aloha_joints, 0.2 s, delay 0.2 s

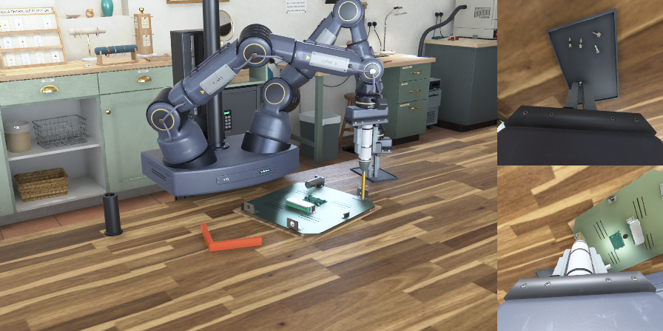R joints -45 68 9 51 -22 77 72, 445 226 175, 0 0 -100, -24 -97 0, 35. L joints 34 24 -15 123 -11 17 -69, 283 420 16, 6 -4 -100, 51 86 0, 8. Torso joints 481. Base. Camera 1546 -836 614, -81 50 -31, 53 85 -2
[0.594, 0.428, -0.268, 2.154, -0.184, 0.304, -1.197, 0.07, -0.792, 1.192, 0.160, 0.896, -0.379, 1.352, 1.250, 0.32, 0.481, 0.000, 0.000, 0.000]

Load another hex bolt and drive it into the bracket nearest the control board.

[0.589, 0.430, -0.270, 2.154, -0.184, 0.302, -1.192, 0.08, -0.790, 1.199, 0.160, 0.894, -0.378, 1.348, 1.250, 0.00, 0.481, 0.000, 0.000, 0.000]
